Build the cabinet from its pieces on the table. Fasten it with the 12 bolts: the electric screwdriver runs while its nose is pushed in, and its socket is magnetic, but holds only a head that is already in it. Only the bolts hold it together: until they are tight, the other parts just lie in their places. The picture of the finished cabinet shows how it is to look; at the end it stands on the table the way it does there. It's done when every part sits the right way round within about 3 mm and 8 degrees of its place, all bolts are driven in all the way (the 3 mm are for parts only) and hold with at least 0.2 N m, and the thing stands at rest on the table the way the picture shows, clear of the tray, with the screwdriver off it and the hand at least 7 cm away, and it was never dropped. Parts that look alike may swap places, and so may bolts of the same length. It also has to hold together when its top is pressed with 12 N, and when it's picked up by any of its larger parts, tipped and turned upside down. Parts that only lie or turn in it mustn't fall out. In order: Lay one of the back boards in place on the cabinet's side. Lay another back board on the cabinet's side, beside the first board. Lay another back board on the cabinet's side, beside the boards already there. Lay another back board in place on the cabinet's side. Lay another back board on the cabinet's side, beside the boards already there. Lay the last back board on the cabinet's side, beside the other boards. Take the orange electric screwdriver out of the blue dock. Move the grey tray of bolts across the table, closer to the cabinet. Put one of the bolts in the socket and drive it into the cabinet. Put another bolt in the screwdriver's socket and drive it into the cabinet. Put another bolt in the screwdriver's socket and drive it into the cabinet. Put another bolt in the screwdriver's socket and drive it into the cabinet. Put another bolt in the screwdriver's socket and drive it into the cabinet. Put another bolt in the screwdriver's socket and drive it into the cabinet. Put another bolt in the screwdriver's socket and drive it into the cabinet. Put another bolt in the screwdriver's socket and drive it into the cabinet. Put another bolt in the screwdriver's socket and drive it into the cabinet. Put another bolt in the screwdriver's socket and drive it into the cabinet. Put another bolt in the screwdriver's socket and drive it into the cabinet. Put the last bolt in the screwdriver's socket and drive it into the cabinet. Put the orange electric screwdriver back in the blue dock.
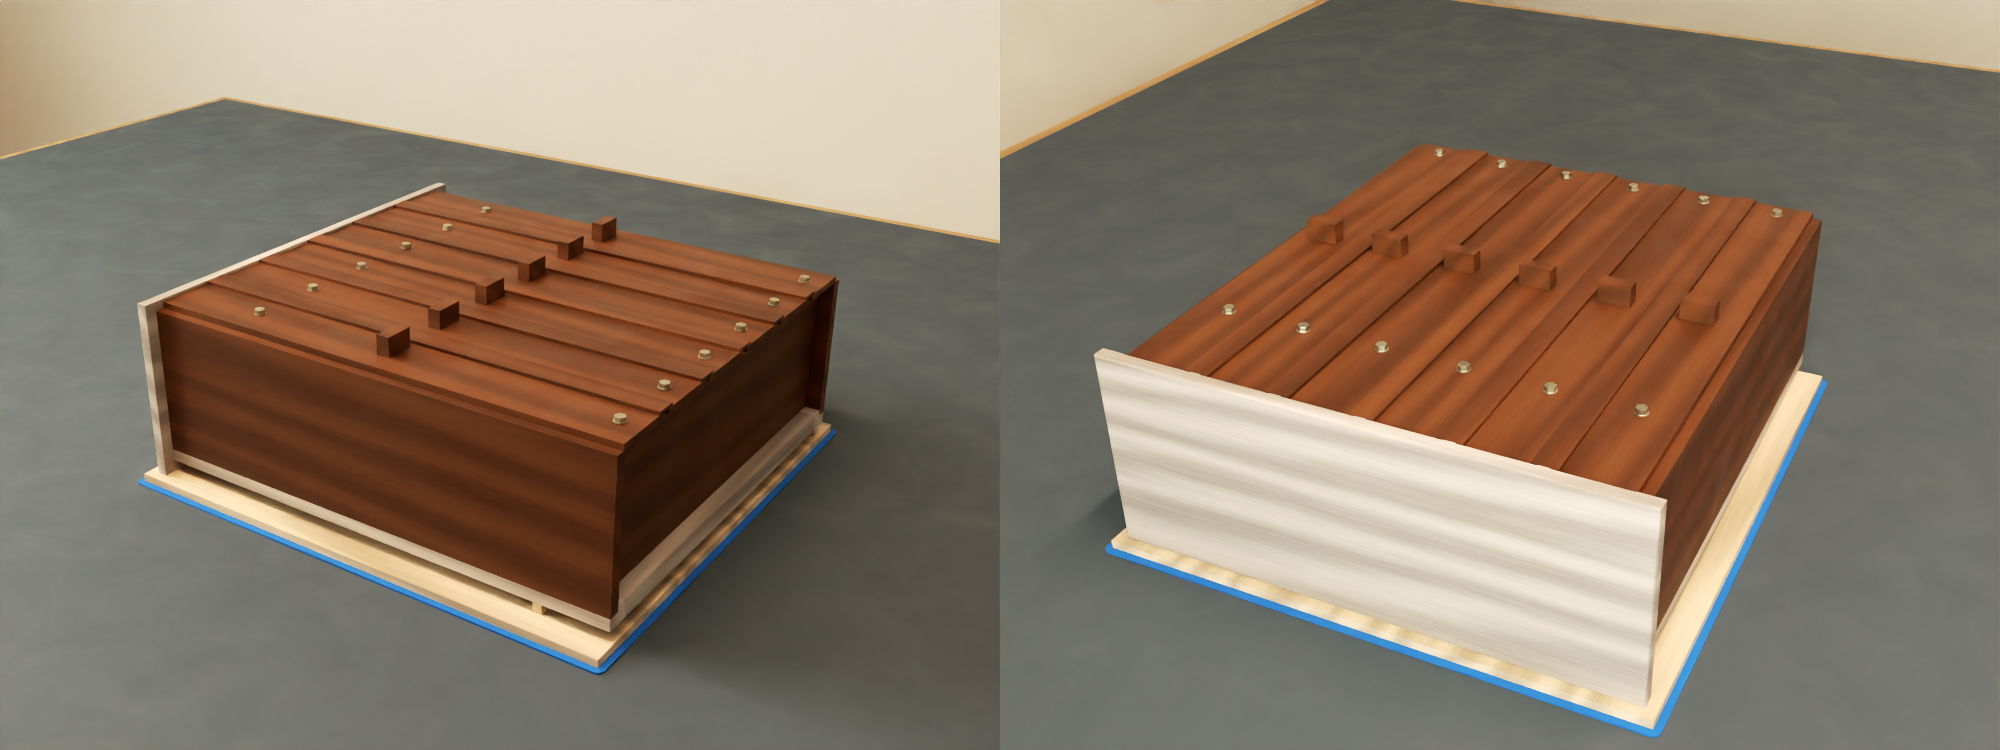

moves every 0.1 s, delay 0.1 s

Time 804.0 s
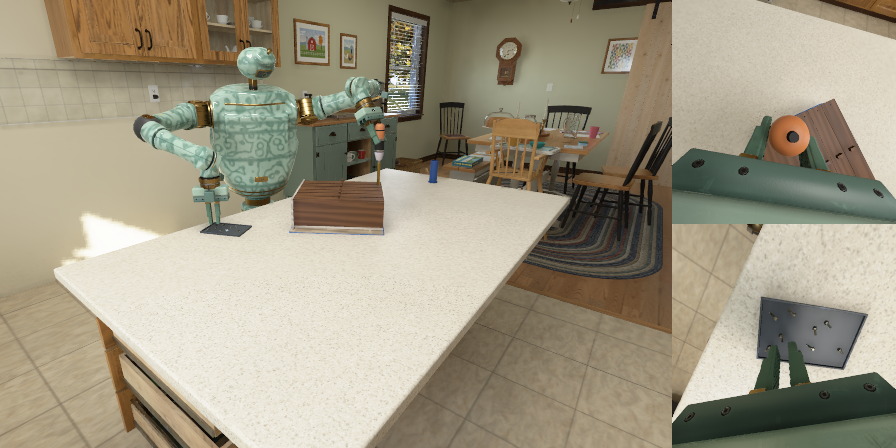C521 R395614554500600500599500514013e335539588 L541552598540585467435501424035e538510686

L500504500
hold
hold
hold
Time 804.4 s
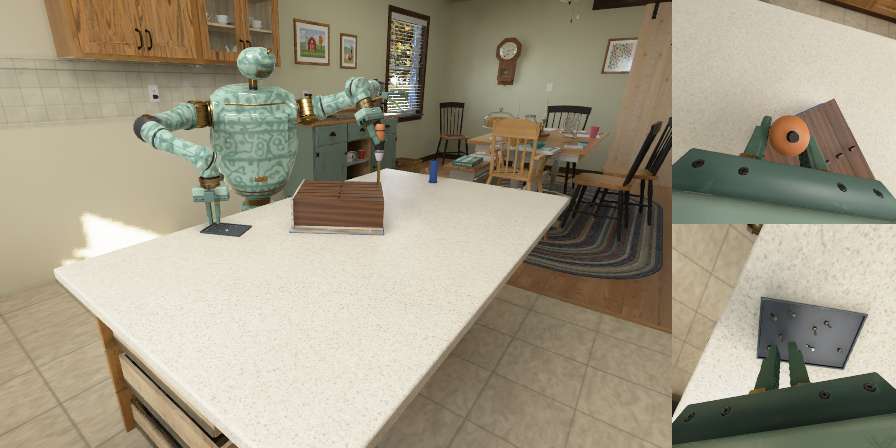C521 R395614554500600500599500514013e335539588 L541552598540585467436500424035e538510686

hold
Le504519497
L500504500
R500500500 L501506499
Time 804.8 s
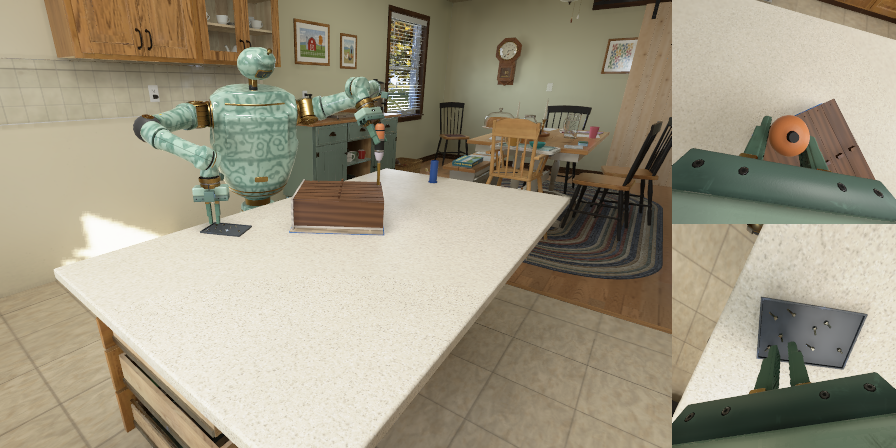C521 R395615555500600500599500514013e334540588 L541553598540585467436501424035e539514685

L501503500
hold
hold
L500505499
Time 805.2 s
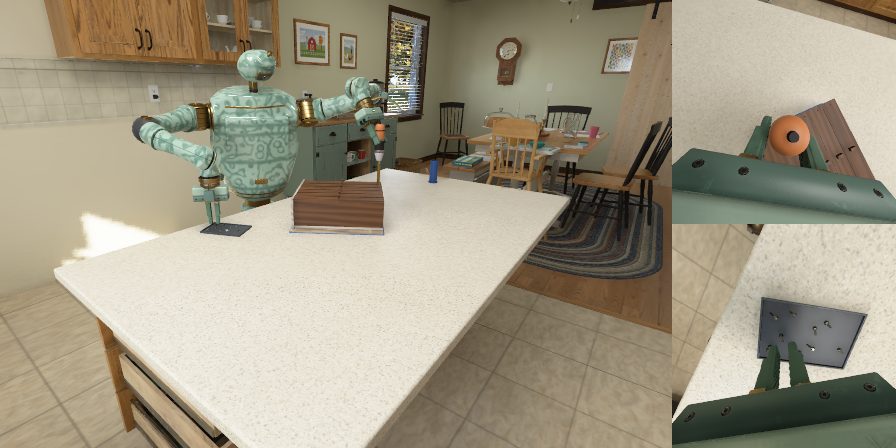C521 R395614555500600500599500514013e334540588 L541552598540585467436500424035e539514685

L500505500
hold
hold
hold
